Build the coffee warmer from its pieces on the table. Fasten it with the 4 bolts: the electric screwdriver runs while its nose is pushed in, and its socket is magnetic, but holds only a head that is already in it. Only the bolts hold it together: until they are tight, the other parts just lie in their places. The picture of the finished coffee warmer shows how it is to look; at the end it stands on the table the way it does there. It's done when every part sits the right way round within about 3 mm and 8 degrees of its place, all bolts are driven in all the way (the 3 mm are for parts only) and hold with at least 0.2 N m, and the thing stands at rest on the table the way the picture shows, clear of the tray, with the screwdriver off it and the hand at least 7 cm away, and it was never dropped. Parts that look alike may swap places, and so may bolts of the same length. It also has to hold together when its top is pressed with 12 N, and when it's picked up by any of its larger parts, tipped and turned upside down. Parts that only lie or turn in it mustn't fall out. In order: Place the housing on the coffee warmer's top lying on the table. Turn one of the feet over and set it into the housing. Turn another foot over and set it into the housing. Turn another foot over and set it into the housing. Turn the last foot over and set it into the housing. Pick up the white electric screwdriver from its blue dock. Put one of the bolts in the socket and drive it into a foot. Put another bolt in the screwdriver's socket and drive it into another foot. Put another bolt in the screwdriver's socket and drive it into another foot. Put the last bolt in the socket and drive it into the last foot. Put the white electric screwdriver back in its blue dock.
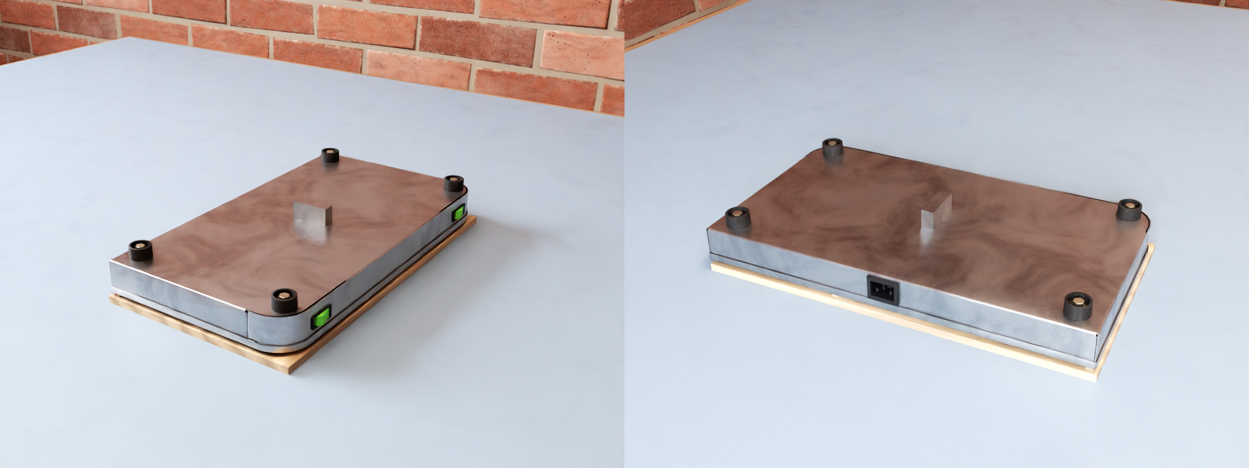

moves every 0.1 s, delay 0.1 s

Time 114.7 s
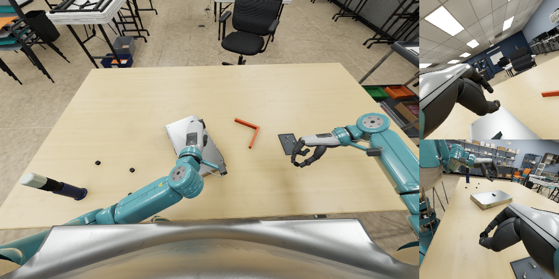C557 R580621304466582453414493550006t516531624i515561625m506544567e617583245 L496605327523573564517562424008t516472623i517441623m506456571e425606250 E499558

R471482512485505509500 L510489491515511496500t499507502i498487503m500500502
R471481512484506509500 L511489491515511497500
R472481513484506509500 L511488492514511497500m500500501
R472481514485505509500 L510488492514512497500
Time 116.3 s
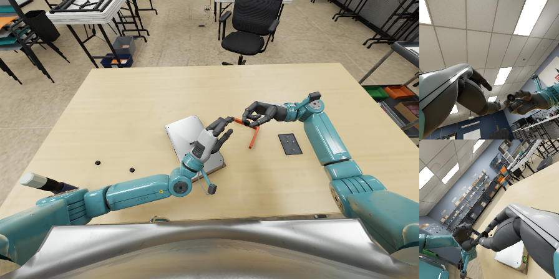C557 R531587324426496432433511573006t515531624i516561625m506544567e592593268 L517585317573509568503599484019t515477624i515429625m506457574e413598262 E499558

R491495503495502503500t500504499 L506500505
R496498501
Rt501504499
hold
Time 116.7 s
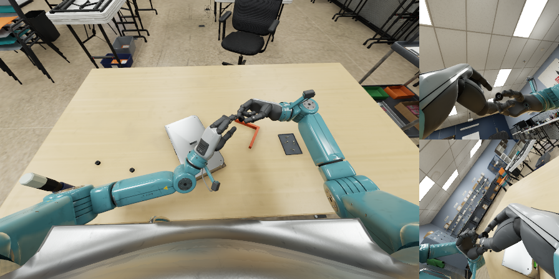C557 R527585325425489434434513574006t515531624i516561625m506544567e589595268 L519585319574508567503599485019t515477624i515429625m506457574e415598264 E499558

hold
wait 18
Lt500497500i500502500
L502500501t500498500i500501500
L504499502t500495500i500503500m500500498
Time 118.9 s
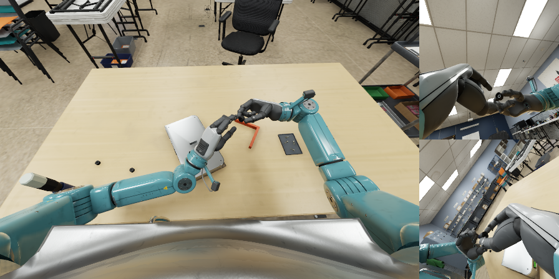C557 R527585325425489435434513574006t515531624i516561625m506544567e589595268 L519585319574509567503599484018t515477624i515430625m506457574e415598264 E499558

L507498504t500496499i500503499m500500497
L509498505t500496499i500503499m500500497
L509498506i500503500m500500497
L507499506t500498500m500500497
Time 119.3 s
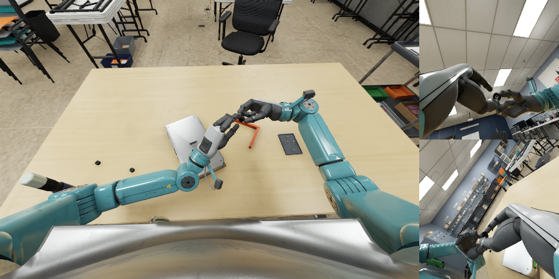C557 R527585325425489435434513574006t515531624i516561625m506544567e589595268 L522585320574508567503599484012t515472624i516433624m506457571e418598265 E499558

L505500504t500499500m500500497
L503501503t500498500i500502500
Lt500504501i500498501m500500506
hold
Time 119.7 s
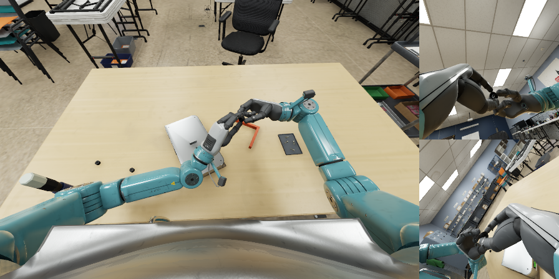C557 R527585325425489435434513574006t515531624i516561625m506544567e589595268 L524585322573509567503599484009t515470623i516435625m506456568e420598267 E499558

Lt500502501i500499500
Lt500496501i500506500
Lt500495500
Lt500494500
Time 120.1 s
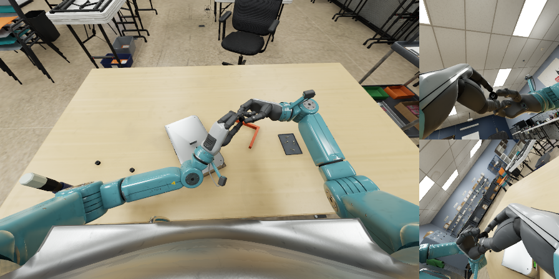C557 R527585325425489435434513574006t515531624i516561625m506544567e589595268 L524585322574509567503599484012t515472625i516434626m506457574e420598267 E499558

Lt499494500i500506500
Lt500498499i500503499
Lt500496498i500506498m500500498
Li501506498m500500497
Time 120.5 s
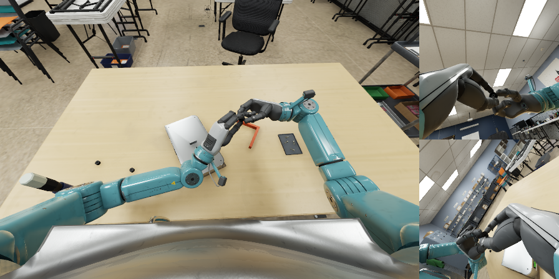C557 R527585325425489435434513574006t515531624i516561625m506544567e589595268 L524585322574509567503599484006t515468625i515438626m506457575e420598267 E499558

Lt501493498i501507498
Lm500500497
Lm500500497
Lm500500497
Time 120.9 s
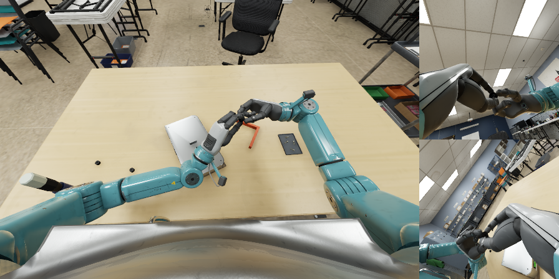C557 R527585325425489435434513574006t515531624i516561625m506544567e589595268 L524585322573509567503599484005t515468624i515439626m506456571e420598267 E499558

Lm500500497
hold
Rt501504499
hold
Lt500494499
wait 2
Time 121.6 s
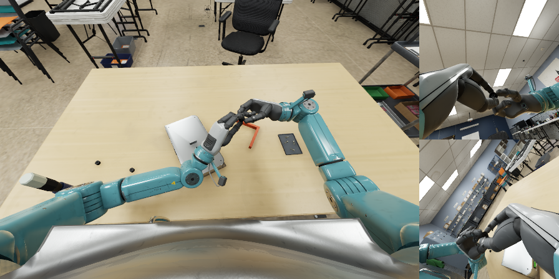C557 R527585325425489435434513574006t515531624i516561625m506544567e589595268 L524585322574508567503599484006t515468624i515439626m507456568e420598267 E499558

hold
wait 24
Rt500502500i500498500
Rt500499500i500501500
hold
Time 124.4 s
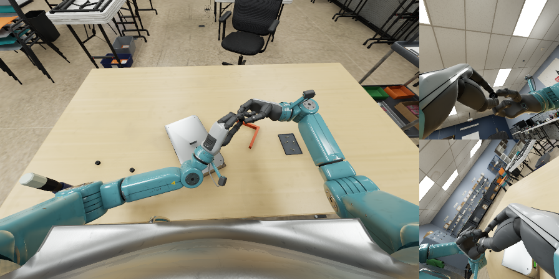C557 R527585325425489435434513574007t515531624i516561626m506544567e589595268 L524585322574509567503599484006t515468625i515439626m507456568e420598267 E499558

Rt500498500i500502500
Rt500498500i500502500
Rt500496500i500503500
Rt500497500i500504500m500500502
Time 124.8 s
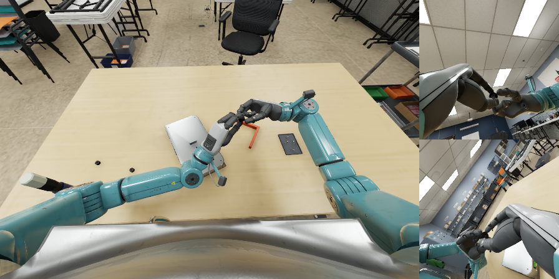C557 R527585325425489435434513574010t515529625i516563626m506544567e589595268 L524585322574509567503599484006t515468625i515439626m507456568e420598267 E499558

Rm500499503
Rm500499504
Rm500500505
R501500501
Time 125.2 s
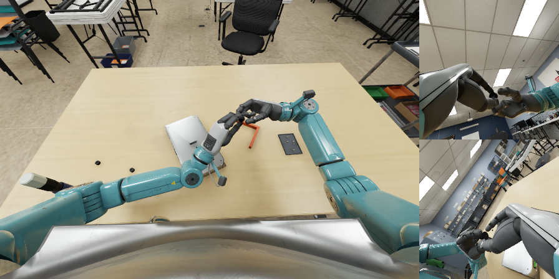C557 R527585325425489435434513574014t515526624i516567626m506543571e589595268 L524585322573509567503599484006t515468625i515439626m507456568e420598267 E499558

R503500503i499500500 L498499498
R508500506 L496500497500500501500
R512500510m500500501 L494501497499499502500
R517499516 L492504499497497505500
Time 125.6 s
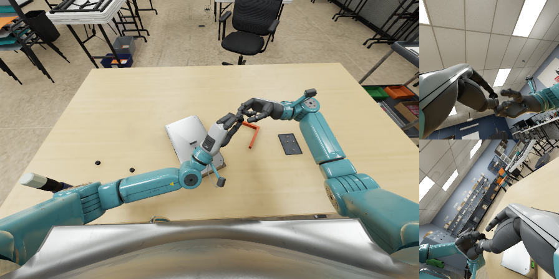C557 R530585327425489435434513574014t515526624i515567626m506544574e589594269 L523585321573509567502599484006t515468625i515439626m507456568e419598266 E499558

R522497521 L490506500495495508500
R525495522 L489508503494493510500
R524493522 L489509505493492511500
R520494518 L489509507492492512500
